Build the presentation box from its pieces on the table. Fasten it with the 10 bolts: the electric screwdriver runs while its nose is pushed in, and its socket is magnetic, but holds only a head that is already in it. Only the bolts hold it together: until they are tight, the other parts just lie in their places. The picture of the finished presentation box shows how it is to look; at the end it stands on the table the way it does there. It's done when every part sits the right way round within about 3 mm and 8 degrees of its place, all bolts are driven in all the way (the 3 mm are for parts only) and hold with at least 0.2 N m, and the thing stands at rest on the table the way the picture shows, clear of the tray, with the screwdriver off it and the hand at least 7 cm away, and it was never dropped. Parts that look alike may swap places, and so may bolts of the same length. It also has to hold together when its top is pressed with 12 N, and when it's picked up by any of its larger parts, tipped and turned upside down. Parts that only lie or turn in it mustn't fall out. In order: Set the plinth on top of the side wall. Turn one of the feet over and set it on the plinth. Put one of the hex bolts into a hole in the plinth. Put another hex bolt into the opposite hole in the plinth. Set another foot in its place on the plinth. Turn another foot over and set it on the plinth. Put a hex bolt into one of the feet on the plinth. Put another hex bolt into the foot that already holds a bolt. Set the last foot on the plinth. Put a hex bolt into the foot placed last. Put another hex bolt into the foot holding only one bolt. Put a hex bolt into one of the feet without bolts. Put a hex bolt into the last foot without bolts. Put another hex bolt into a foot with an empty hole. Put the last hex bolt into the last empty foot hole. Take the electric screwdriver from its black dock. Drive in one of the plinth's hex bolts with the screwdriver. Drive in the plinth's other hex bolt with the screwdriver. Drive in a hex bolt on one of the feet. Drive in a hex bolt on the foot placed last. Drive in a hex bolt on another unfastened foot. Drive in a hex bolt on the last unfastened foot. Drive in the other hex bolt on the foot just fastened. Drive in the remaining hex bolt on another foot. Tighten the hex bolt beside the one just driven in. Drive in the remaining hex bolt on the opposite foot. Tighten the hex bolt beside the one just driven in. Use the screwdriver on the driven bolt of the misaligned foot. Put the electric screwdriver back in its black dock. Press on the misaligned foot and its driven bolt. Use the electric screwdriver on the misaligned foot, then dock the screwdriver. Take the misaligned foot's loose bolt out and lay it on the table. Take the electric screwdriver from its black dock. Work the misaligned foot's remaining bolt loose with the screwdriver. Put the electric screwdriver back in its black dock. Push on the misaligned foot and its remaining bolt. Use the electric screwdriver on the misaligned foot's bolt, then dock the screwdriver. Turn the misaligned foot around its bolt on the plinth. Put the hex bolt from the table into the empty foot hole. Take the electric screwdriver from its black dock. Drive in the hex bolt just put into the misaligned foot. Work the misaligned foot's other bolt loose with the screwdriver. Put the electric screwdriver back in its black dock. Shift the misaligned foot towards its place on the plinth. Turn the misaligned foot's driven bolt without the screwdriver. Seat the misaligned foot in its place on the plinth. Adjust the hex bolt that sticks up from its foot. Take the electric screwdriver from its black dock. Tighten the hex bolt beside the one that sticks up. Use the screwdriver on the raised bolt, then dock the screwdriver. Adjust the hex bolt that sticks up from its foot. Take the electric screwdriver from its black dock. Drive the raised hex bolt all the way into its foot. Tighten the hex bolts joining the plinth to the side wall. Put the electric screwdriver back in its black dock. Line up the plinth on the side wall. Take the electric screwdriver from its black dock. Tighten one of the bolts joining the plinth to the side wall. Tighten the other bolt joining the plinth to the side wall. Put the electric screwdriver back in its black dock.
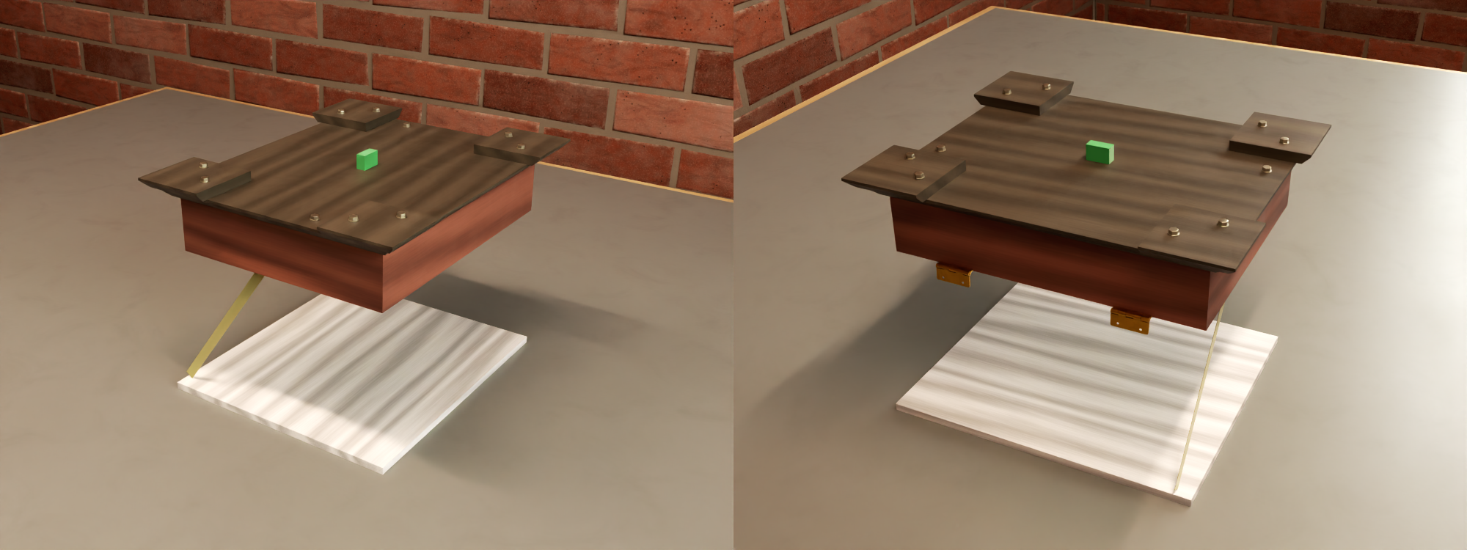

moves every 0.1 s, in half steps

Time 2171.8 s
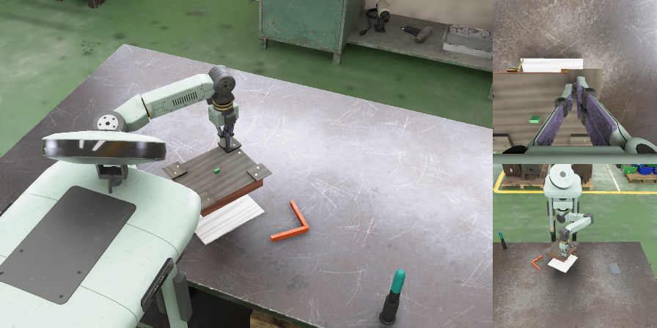C544 R477804599500600500581500559005e398757557

hold
hold
hold
hold
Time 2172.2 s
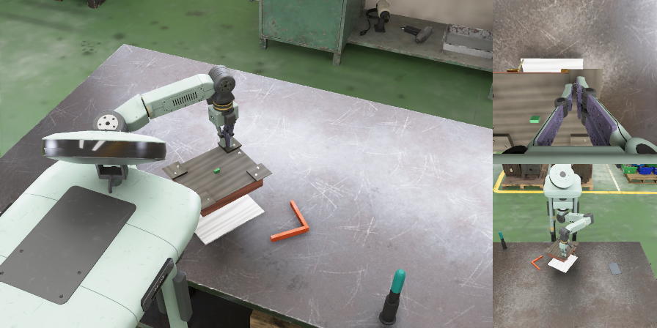C544 R477804599500600500581500559005e398757557

hold
R500498500
hold
R500498500
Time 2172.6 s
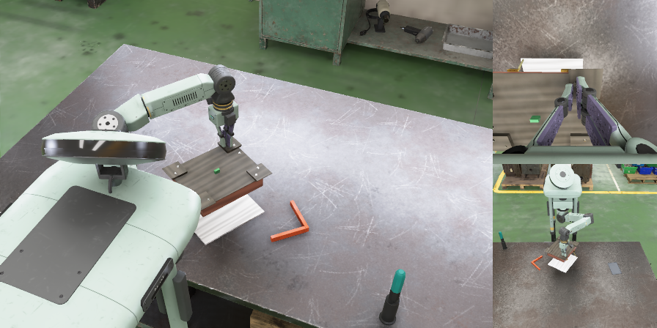C544 R477803599500600500581500559005e398757557

hold
hold
hold
hold
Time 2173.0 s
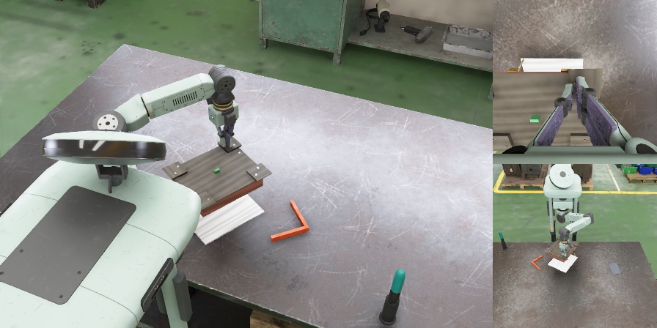C544 R477803599500600500581500559005e398757557

hold
hold
hold
hold
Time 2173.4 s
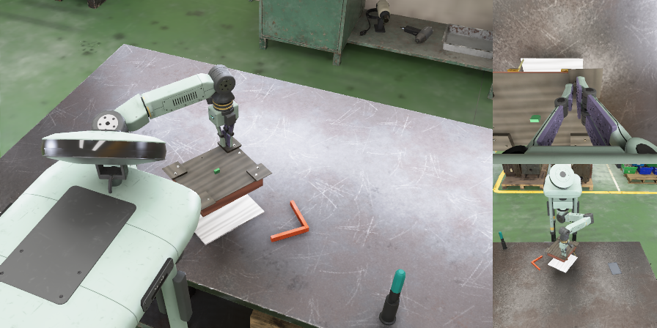C544 R477803599500600500581500559005e398757557

hold
hold
R500498500
hold
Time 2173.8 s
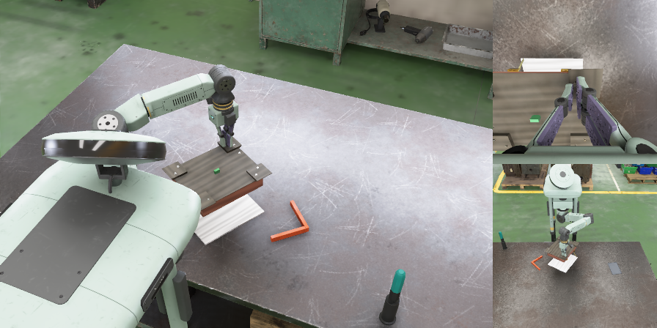C544 R477803599500600500581500559005e398757557

hold
hold
hold
hold
